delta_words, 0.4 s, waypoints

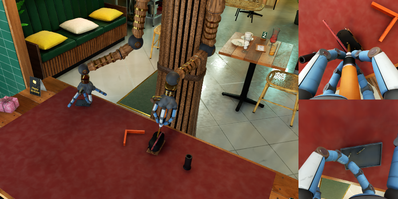R -421 1243 1673, 1 100 0, -54 0 84, 6, tips 0 -13 163, 146 0 158, 0 12 163, -146 0 157. L 123 1088 1280, -17 94 -30, -94 -7 32, 24, tips 0 25 178, 21 0 177, -1 -19 177, -22 -3 177. Base. Camera 1267, 2 58 81, 100 -4 0

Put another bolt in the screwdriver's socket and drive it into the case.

R right 0 open 1t500500500i501500500m500501500r499500500 L right 6 up 20 away 10 tipnear 1 tipleft 1 close 15t500475485i466499476m500534476r534504477 B500500500
